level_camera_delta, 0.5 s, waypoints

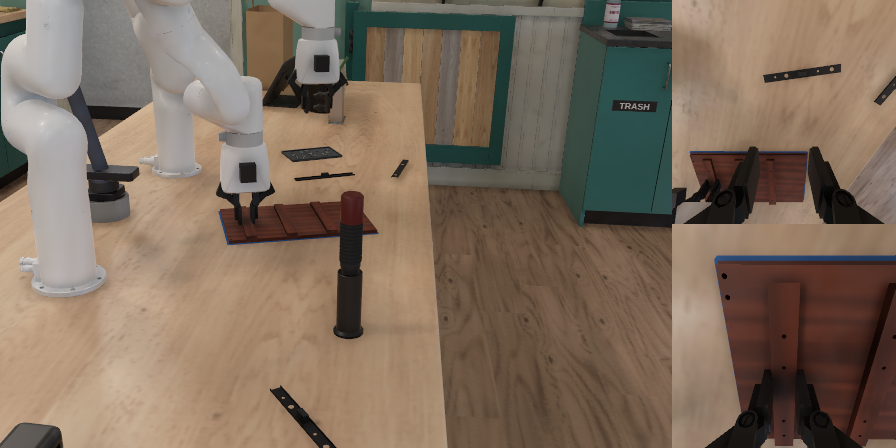R -179 558 1476, 0 100 0, 97 0 24, 20. L -38 384 1762, -1 100 0, 97 1 24, 45. Camera 593, 1 37 93, 100 -2 0

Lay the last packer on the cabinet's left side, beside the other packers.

R499501501500500500516
